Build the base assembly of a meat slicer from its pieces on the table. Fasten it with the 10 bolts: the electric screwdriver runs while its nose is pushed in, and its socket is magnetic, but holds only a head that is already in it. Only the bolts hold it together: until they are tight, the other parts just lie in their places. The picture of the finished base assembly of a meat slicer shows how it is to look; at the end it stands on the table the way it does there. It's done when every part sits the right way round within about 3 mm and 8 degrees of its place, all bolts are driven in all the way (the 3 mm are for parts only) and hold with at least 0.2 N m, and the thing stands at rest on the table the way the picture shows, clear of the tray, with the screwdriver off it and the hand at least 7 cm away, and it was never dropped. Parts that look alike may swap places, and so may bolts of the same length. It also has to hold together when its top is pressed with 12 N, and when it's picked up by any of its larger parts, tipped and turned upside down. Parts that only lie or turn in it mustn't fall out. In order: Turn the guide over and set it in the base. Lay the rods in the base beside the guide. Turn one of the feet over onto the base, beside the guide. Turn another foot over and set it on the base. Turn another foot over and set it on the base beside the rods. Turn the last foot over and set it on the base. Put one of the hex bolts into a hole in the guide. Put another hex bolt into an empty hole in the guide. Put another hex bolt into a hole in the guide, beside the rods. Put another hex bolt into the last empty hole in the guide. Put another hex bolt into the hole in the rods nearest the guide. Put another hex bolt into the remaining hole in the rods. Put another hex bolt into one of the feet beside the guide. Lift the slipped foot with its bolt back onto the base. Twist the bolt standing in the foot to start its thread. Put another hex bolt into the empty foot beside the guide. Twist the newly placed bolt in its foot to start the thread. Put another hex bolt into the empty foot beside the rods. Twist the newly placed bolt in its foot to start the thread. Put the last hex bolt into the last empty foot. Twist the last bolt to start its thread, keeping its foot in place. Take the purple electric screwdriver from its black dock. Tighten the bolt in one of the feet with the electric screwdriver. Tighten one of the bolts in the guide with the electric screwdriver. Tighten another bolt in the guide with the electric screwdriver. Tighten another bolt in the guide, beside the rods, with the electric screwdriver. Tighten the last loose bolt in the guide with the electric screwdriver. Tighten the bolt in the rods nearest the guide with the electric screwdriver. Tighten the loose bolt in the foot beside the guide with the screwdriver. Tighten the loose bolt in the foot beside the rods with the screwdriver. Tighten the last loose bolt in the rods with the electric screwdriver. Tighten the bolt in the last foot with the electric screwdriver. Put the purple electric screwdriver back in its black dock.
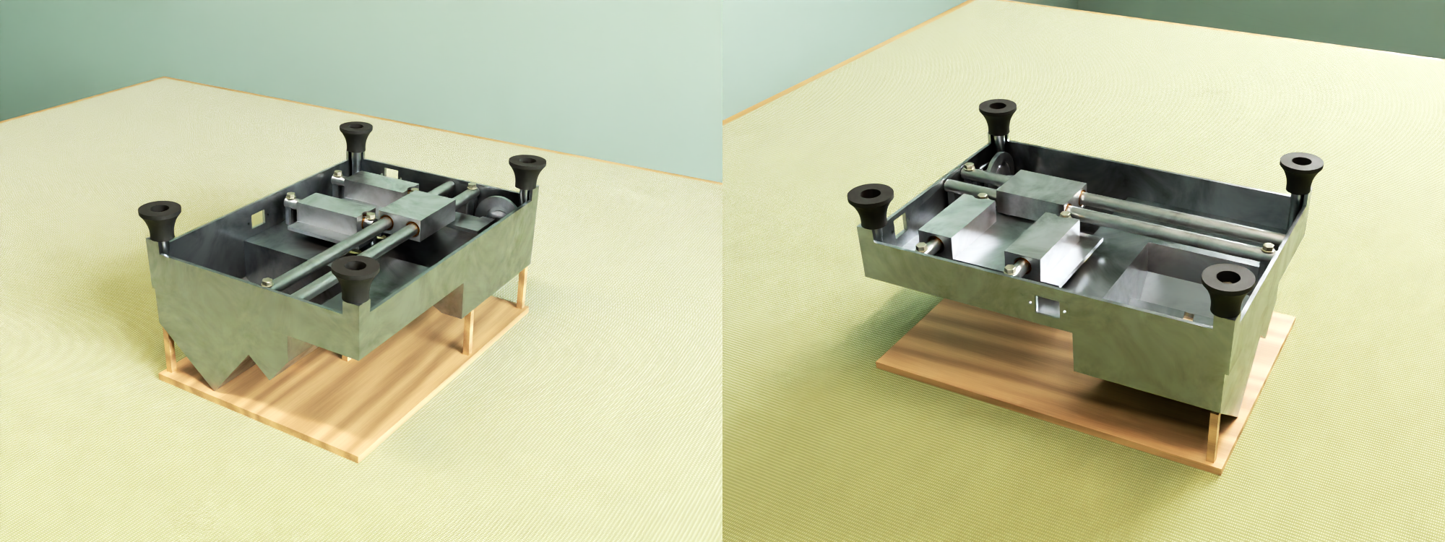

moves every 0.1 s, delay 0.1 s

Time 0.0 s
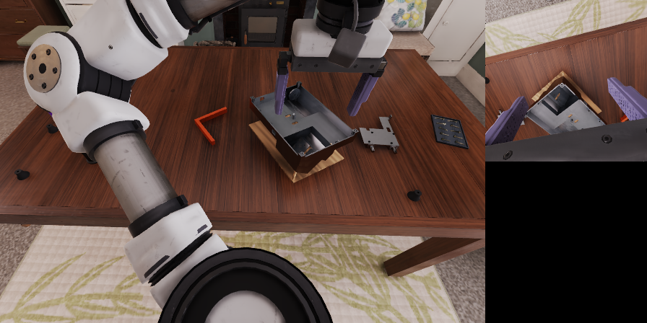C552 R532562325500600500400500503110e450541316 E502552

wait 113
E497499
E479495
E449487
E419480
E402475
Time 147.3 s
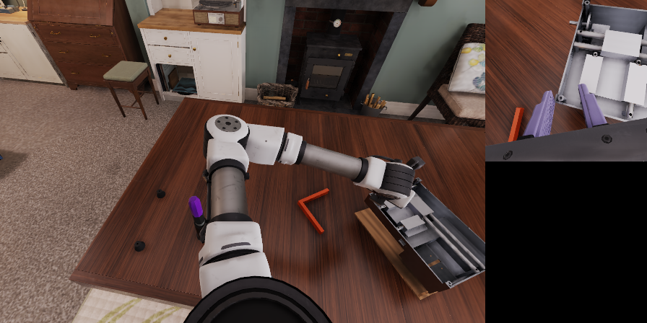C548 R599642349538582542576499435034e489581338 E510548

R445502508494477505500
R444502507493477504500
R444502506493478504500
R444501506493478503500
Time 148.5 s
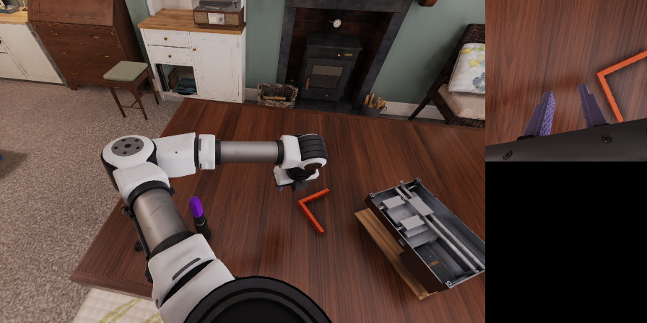C548 R529645356493596526596499529034e446580318 E510548

R446506505493478497500
R448507504493478497500
R449509503494478497500
R449509504494478497500
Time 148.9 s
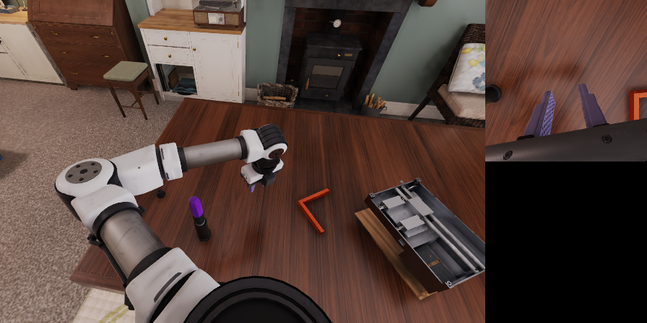C548 R504648358492599512578499562034e434583305 E510548

R449508505494478496500
R450508506495479495500
R451507506496479494500
R451507505496478494500
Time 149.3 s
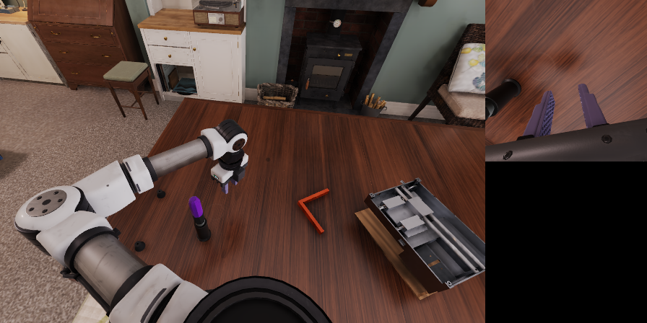C548 R482652360498600503555499584034e425586292 E510548

R451507506496478494500
R452508506497478494500e490512478
R451509507497478494500
R450509508498478494500
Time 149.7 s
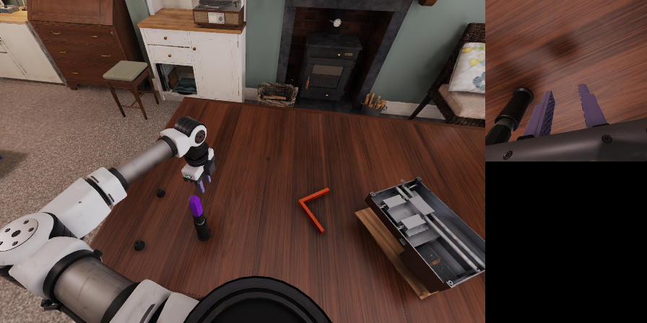C548 R464652362506600499528500596034e421588282 E510548

R449507508499478493500
R450509506499478493500
R451509506500479493500
R451508506500479493500
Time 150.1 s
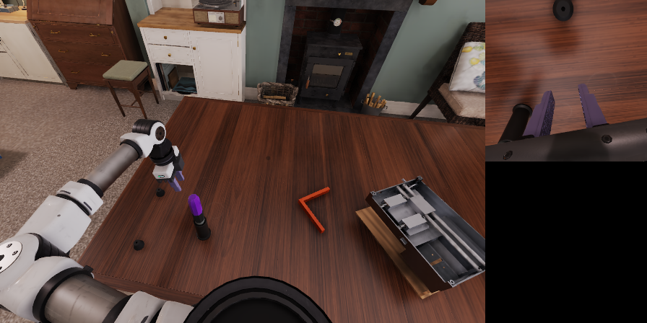C548 R442656365517599501496500600034e419592276 E510548

R452507506501479494500
R457507507502481495500e500511495
R467505506501486496500
R479503504501491497500
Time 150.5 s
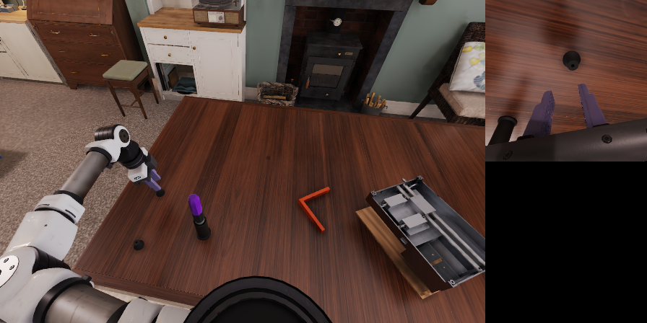C548 R424658367524597508470500595034e419595274 E510548

R490501502
hold
R500500500
hold
hold
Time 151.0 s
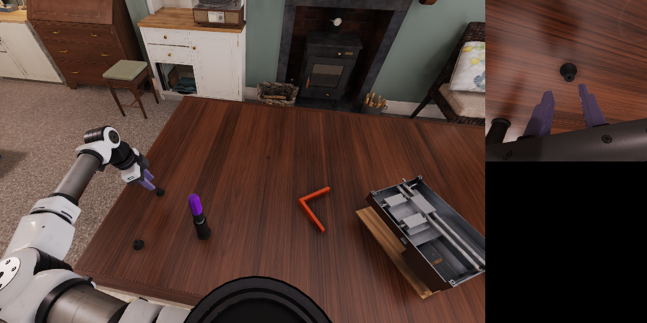C548 R422659368525596509466500594034e419595273 E510548

R500500500500499500500
hold
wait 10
R500501501501500498500
R500503501502500495500
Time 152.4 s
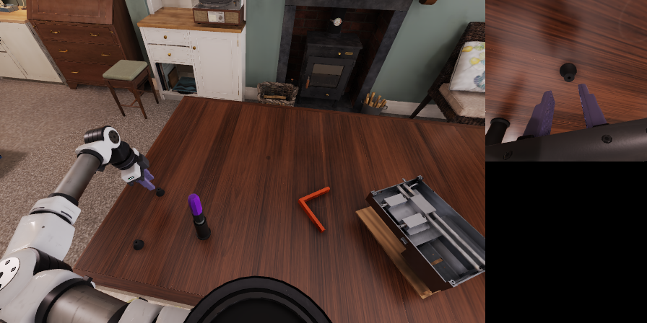C548 R422659368525596510466500594034e419596273 E510548

R501507501503500491500
R501509502505500486500
R501511503506500484500
R500512502506500483500
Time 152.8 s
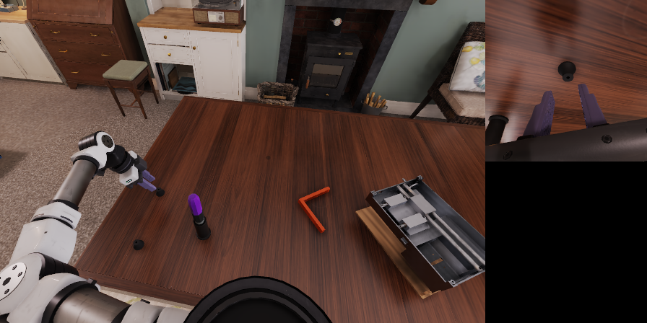C548 R422662368540590515466500594034e421602273 E510548

R501512502506500482500
R501512503506500483500
R502511503505500486500
R503509503504500490500
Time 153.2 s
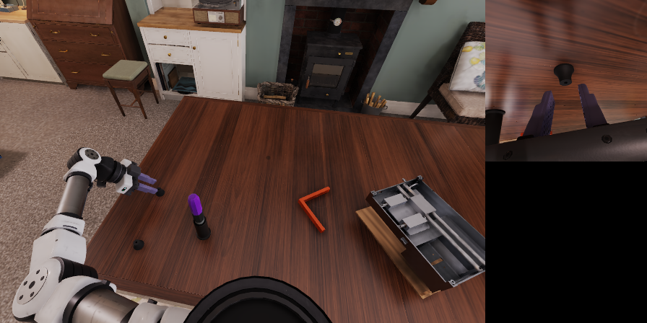C548 R422667369561576522466500594034e425610276 E510548

R506509503502500494500
R506508502
R505506502
R503503501500500500500
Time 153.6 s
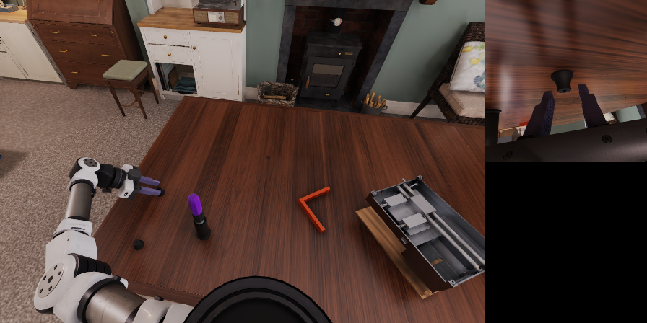C548 R425670370567571524466500594034e426613278 E510548

R502501501
hold
R500500500500500500475
hold
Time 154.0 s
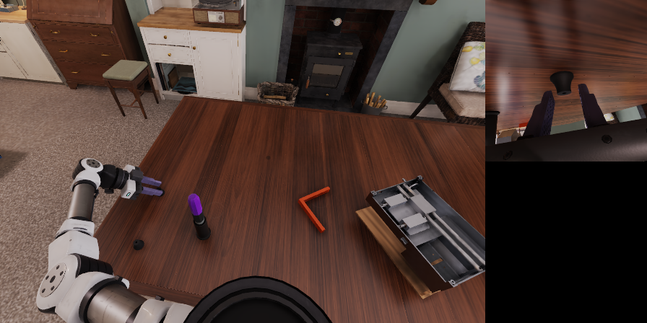C548 R425671371567570524466500594034e427613278 E510548

hold
hold
hold
hold
hold
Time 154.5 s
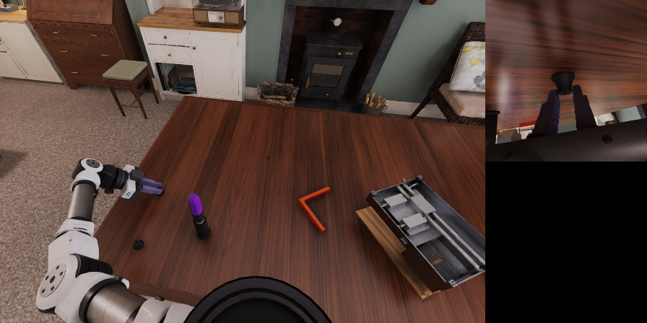C548 R425671371567570524466500594019e427613278 E510548

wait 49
R500499500
R500497500500501501500
R500495499500503502500
R500493497499509505500
R499494495498516509500
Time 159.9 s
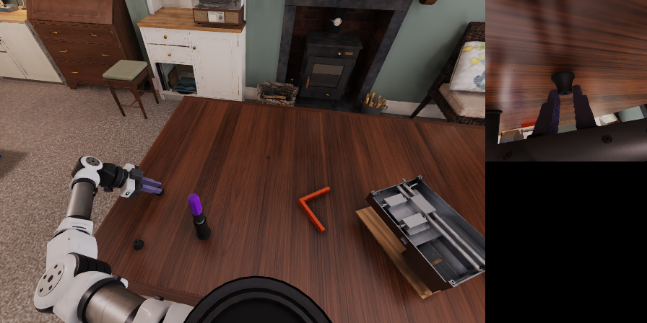C548 R425669370566573520472499596019e426611279 E510548

R498497494497522514500
R497499494498526517500
R496500495500528519500
R496500496502529519500
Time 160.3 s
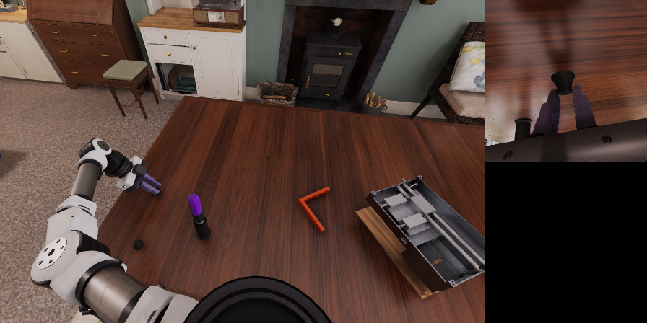C548 R424668368546589495513499599019e426603286 E510548

R495500496504529519500
R494500497506528518500
R494499498507528517500
R495498499509528516500
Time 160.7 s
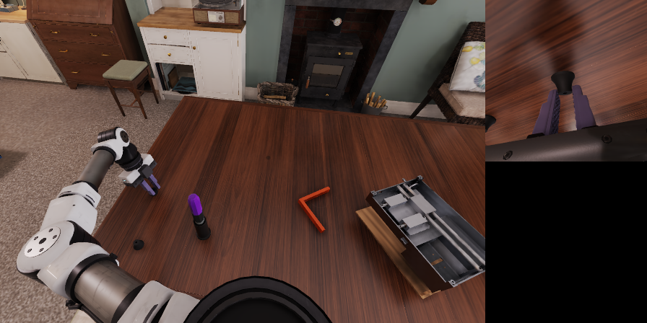C548 R422668367521597489549499587019e424597285 E510548

R495499500511529515500e490495481
R496499501513529513500
R497501501514528511500
R498500502515528510500
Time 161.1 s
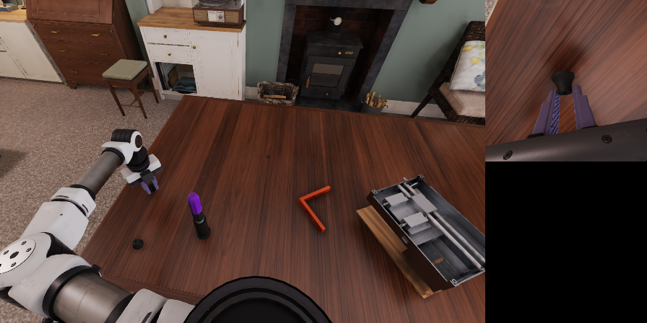C548 R420666367498600503581499559019e420593276 E510548

R499502502517528509500
R499502503518529507500
R500502503518529505500
R501502503518528503500
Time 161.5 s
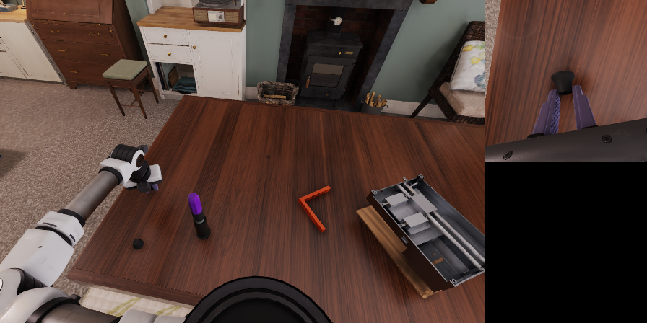C548 R420667368494595530598500519019e417596261 E510548

R503502503519528501500
R503501502519529499500
R505500501519529497500
R505500501517527495500
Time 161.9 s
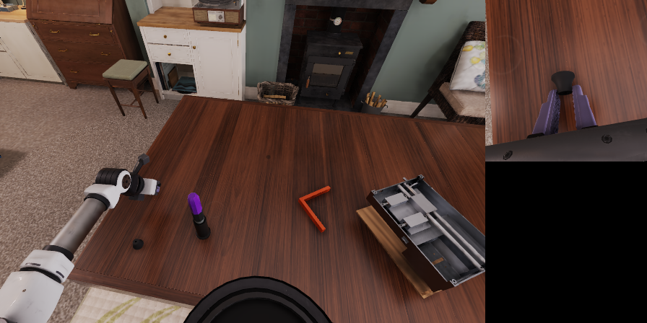C548 R422667369517581556596499473019e418604248 E510548

R504502500515524495500
R504504499512519496500
R502505499507512497500
R501504500503506498500
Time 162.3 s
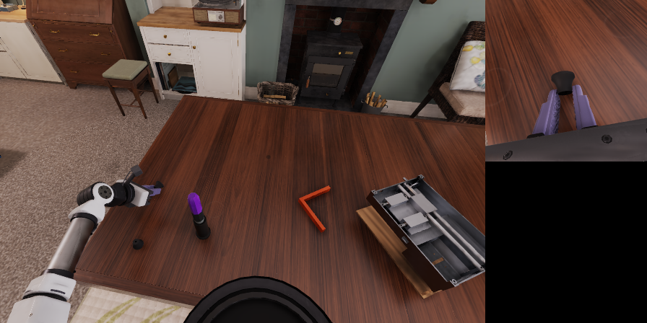C548 R423669369534571561588500452019e422615245 E510548

hold
hold
hold
hold
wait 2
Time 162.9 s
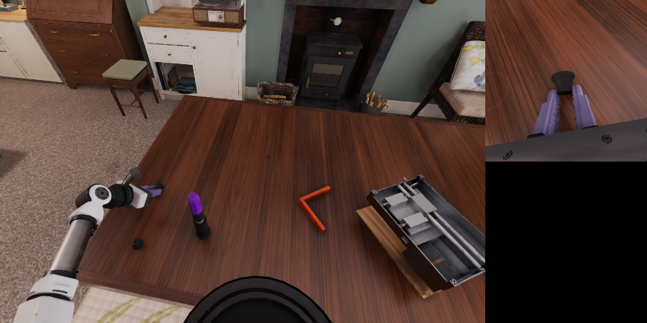C548 R423669369536571561587499450019e423616246 E510548

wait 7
R500501500
R500503500
R500506500
R500508500500500501500
R500507501
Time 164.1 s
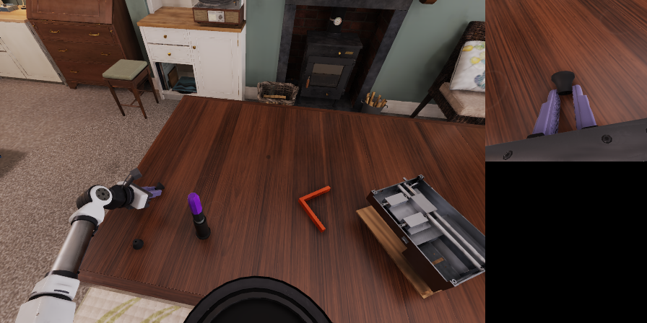C548 R423671369536571561587500450019e423616246 E510548

R500504501
R500502500
hold
R500501499
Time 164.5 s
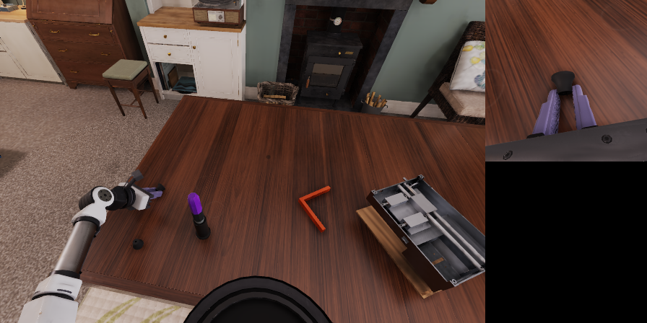C548 R423673369535571561587500450019e423617246 E510548

hold
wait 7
R500500500499500500514
R500500500499500500504
hold
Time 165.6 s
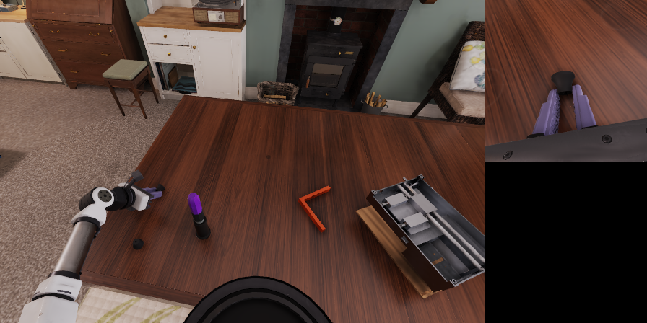C548 R423673369535571561587500450019e423617246 E510548

hold
hold
hold
R500500500500500500521
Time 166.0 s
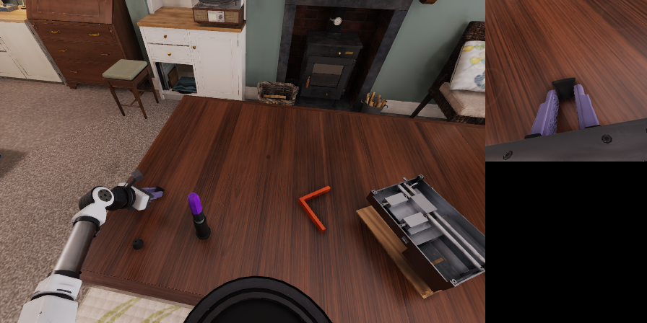C548 R423673369535571560587500450023e423617246 E510548

R500499500
R499497499499500501500
R498494498496500503500
R499492499490500506500
R501490501483500509500
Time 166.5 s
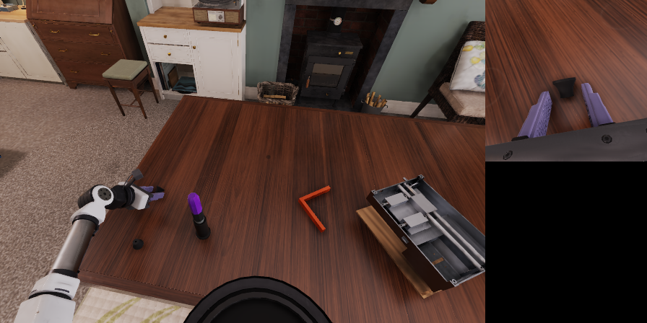C548 R422671369533575557587500450044e421611248 E510548

R503489503477500513500
R503489505473500516500
R502491506472500516500
R502493506471500516500e511465565
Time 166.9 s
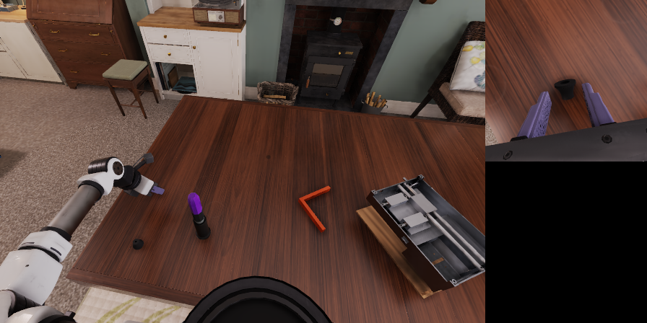C548 R423667370516595527587500450044e417590269 E510548

R503497506471500517500
R504501507472501517500
R505503507473501516500
R505503506475500515500
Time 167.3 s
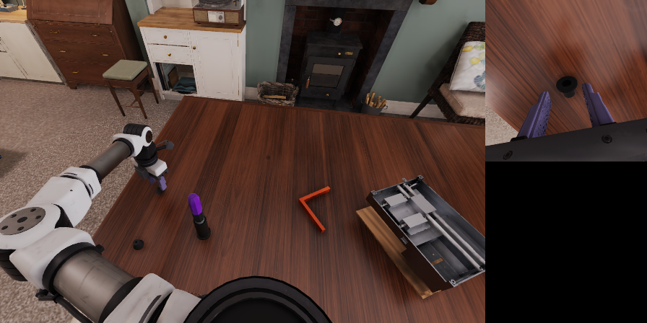C548 R425667374490598482587500450044e428583297 E510548

R504502505479500512500
R502502503486500508500
R501501501493500504500
R500500500
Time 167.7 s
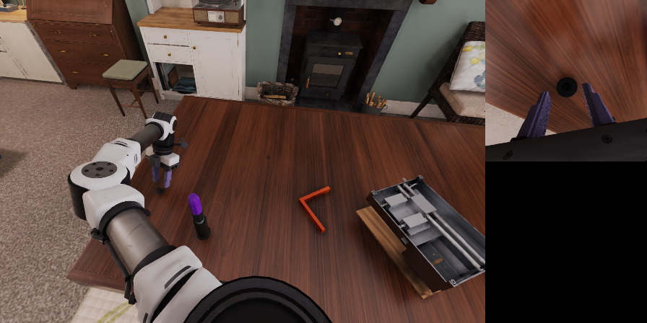C548 R426667375478590461587500450044e440585312 E510548

hold
hold
hold
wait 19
R500502499
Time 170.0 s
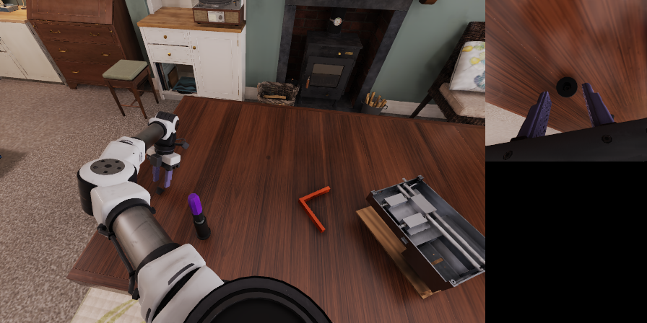C548 R426667375478589461587500450044e440585312 E510548

R499504498
R498508496
R497510495
R498510495
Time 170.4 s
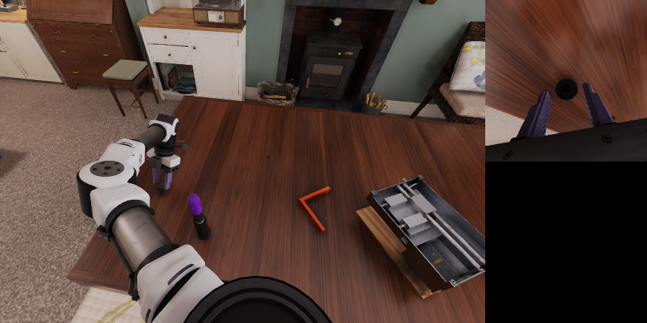C548 R425670374478589461587500450044e439586311 E510548

R498509496
R499507498
R499504499
hold
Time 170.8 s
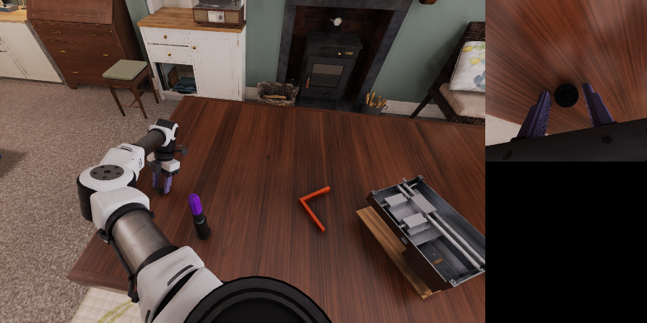C548 R425673373478589461587499450044e439588311 E510548

R500500499500500501476
hold
hold
hold
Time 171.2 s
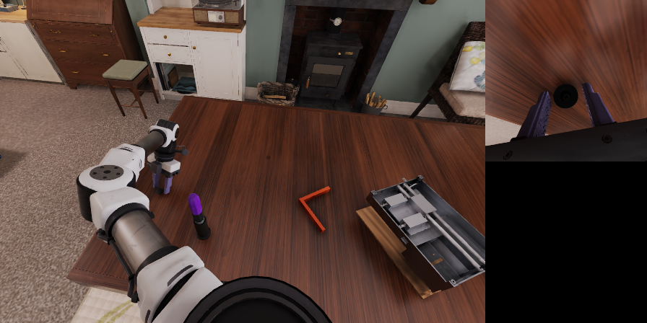C548 R425673372477589461587500450039e439587311 E510548

hold
hold
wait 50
R500498500
R500495500
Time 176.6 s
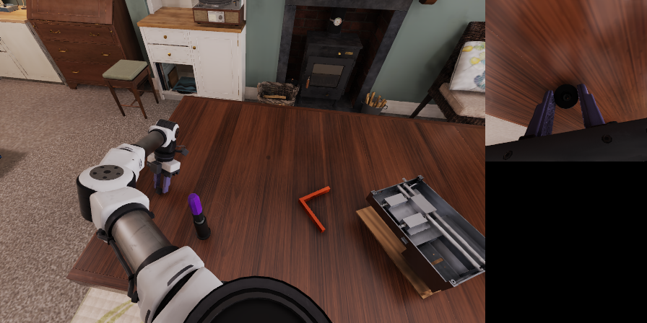C548 R425673372477589461587500450031e439587311 E510548

R506490499501500499500
R515486498502500498500
R528485496504499497500
R541487495507497496500
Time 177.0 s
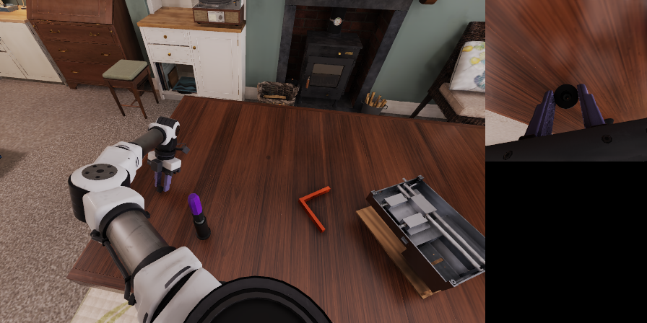C548 R429669372479590463587500450031e436583308 E510548

R550489494508497495500
R552490493509497494500
R553491493509497494500
R554491493509497494500
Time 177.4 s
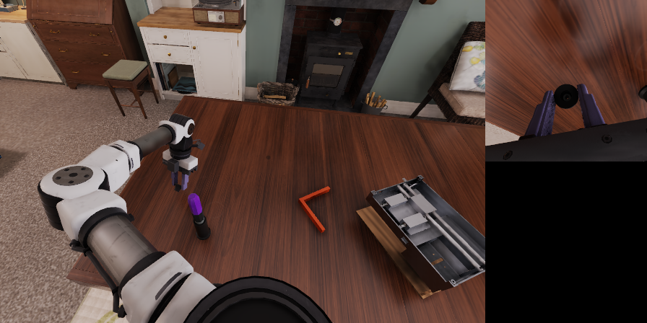C548 R450664369486596474589500454031e431579302 E510548

R555491493509497495500e495501493
R555491494509497495500
R554491494509497495500
R553490494510497495500
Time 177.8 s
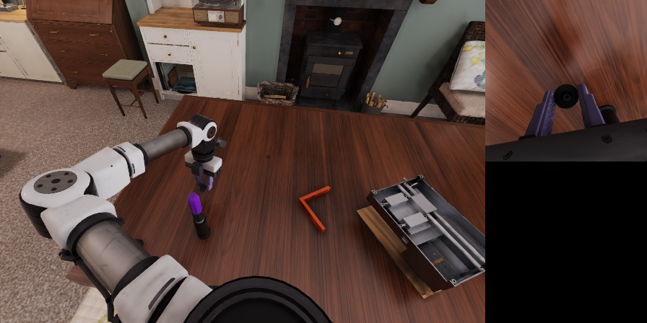C548 R473659366494599487591500458031e430578300 E510548

R552490493510497495500
R551490493510497495500
R551490493509497495500
R551490494509497496500e508505510
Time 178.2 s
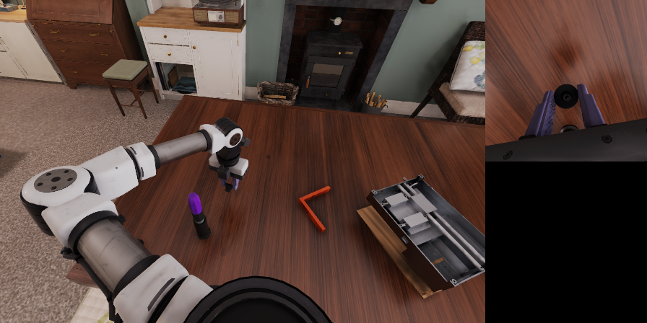C548 R498654363502600503593500463031e431578302 E510548

R552489494510497496500
R554489494510497496500
R553489494510497496500
R552488495510497496500
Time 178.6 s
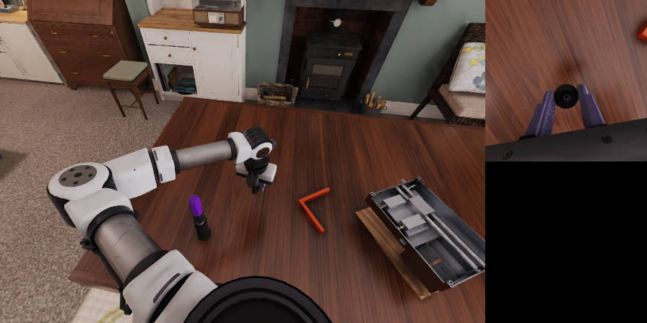C548 R518653361506599516594500466031e437582310 E510548

R551489494510497496500
R552489494510497496500
R553490495510498497500
R553490495510498497500
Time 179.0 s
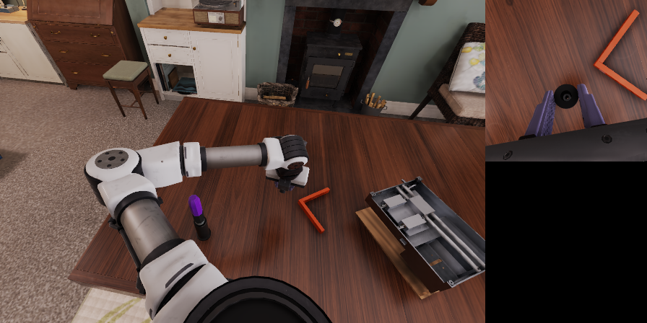C548 R540648359510595531596500471031e449583321 E510548

R552490494510497497500
R552489493511497497500
R552490494511497497500
R551490495511497497500
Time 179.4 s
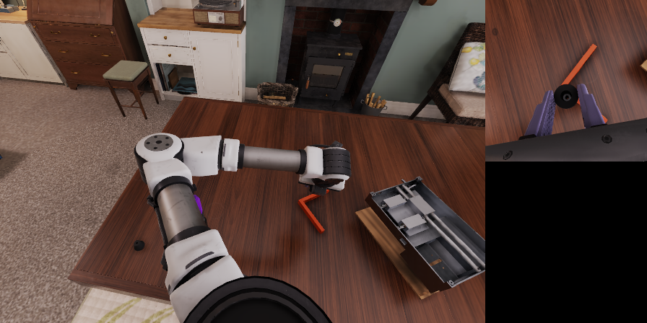C548 R563643356512588545597500474031e469584332 E510548

R551489495510497497500
R552488495510497497500
R552489495510497498500e559496512
R550489494511498498500
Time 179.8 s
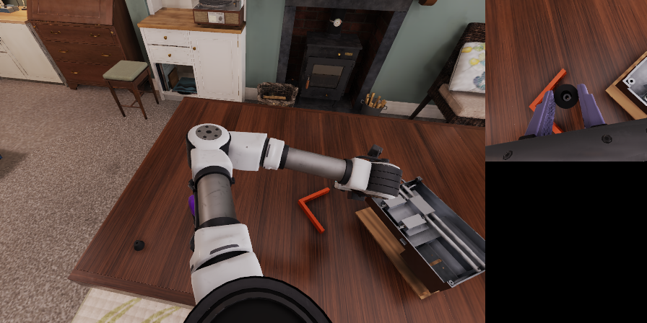C548 R585638354513580559598500479031e493584339 E510548

R543492493509498498500
R534498495507498498500
R521504496505499499500
R510506497
